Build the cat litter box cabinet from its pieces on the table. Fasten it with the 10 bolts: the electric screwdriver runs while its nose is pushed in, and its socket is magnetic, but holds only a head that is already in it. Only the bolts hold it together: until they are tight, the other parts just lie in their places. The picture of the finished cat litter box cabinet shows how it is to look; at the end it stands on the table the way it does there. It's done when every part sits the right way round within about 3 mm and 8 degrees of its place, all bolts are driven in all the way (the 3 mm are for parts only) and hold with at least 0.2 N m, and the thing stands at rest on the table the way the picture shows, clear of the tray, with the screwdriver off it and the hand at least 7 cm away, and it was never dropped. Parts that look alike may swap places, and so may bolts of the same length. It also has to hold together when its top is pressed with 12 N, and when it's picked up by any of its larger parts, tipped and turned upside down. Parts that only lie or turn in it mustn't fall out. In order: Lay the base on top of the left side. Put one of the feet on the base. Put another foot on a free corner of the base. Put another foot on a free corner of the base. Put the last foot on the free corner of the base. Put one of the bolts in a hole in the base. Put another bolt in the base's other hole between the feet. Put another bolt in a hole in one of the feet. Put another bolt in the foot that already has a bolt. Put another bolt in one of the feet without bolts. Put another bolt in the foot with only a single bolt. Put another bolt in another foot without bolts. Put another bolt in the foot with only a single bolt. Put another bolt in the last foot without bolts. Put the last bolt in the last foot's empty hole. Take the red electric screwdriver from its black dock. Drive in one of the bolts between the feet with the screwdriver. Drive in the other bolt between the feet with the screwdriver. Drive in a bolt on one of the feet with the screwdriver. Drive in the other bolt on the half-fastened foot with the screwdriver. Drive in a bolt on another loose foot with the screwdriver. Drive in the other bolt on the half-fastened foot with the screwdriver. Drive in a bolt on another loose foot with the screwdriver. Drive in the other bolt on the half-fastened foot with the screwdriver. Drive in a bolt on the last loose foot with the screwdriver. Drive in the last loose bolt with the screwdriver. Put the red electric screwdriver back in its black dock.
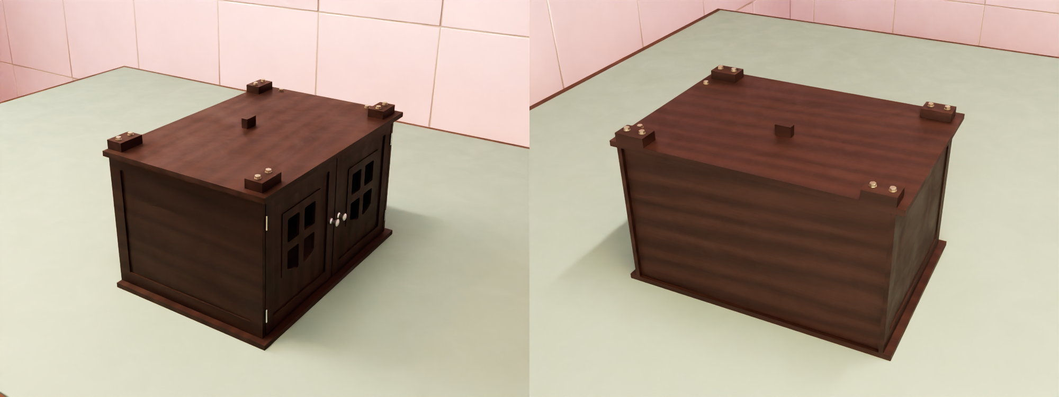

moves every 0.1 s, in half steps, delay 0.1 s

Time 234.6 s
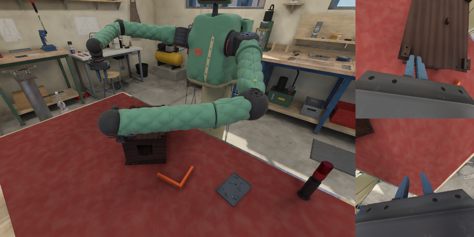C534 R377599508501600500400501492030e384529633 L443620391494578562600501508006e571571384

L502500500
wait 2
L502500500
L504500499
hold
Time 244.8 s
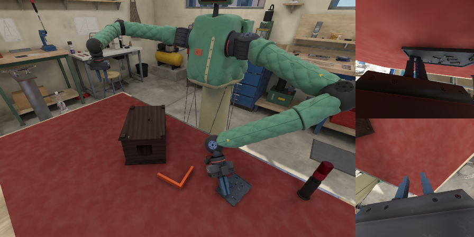C534 R377599507501600500400501492030e384530633 L553665348521571432595501530006e653564387

L492470506508502502500
L478448515516502504500
L456440529526502504500
L440444537534502504500
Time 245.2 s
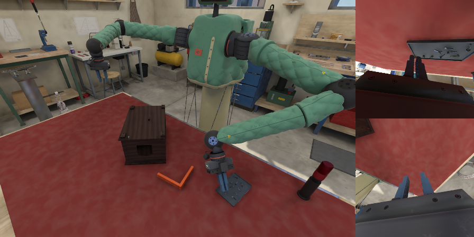C534 R377599507500600500400501492030e384530633 L550658350519576438596500529006e654561387

L428446542538502505500e455480481
L430452543538504505500
L428452542540504505500
L430454543540504505500
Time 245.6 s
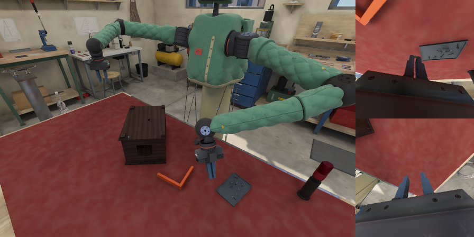C534 R377599507501600500400501492030e384529633 L536648358515590459597495525006e649557384

L432452541537504507500
L430452543539504507500e445492483
L431454541539504507500
L429454540537504509500
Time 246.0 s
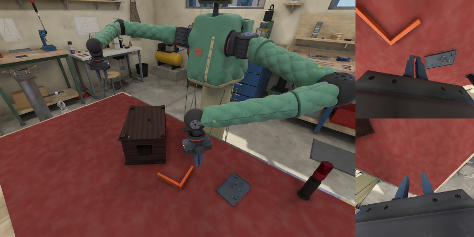C534 R377599507500600500400501492030e384530633 L521639367511598486597493521006e640555382

L431454539537504509500
L431452541539506509500e437504487
L432454541539506509500
L433454539537504509500
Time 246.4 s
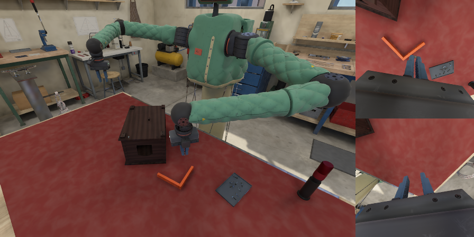C534 R377599507501600500400501492030e384529633 L506629376505599513599493515006e630554379

L431454541539504509500
L431454541538504511500e432516492
L432458541536504511500
L432458541536504511500
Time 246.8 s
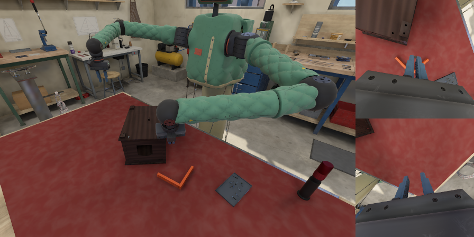C534 R377600507501600500400501492030e384530633 L491620385500592539599496511006e619556378

L435464540536502511500
L444476536531502509500e438528502
L463500526519502507500
L480516514509500504500
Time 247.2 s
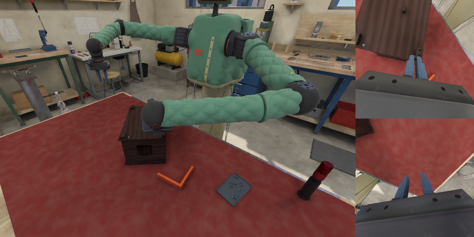C534 R377599507501600500400501492030e384530633 L478614393496580559600500508006e608561378

L495516505
hold
L504496501500500500500
hold
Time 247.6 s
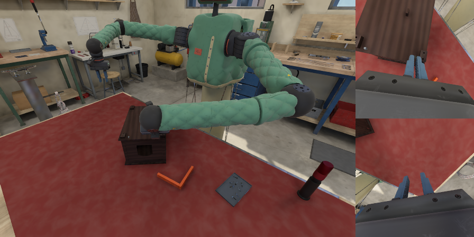C534 R377599507501600500400501492030e384529633 L476617394495579561600501508006e605564378

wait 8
L502498500
hold
hold
hold
